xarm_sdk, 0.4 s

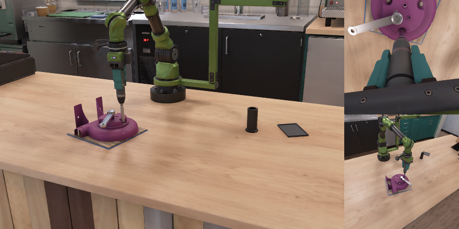R 464 42 202, 0 0 -100, -97 -25 0, 33. Camera 1647 825 614, -84 -41 -36, -43 90 -2
arm.set_servo_cartesian([464.2, 41.6, 202.1, 179.9, 0.2, -75.7])
arm.set_gripper_position(296)

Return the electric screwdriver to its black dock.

arm.set_servo_cartesian([456.7, 73.3, 236.6, 180.0, 0.2, -75.7])
arm.set_gripper_position(0)
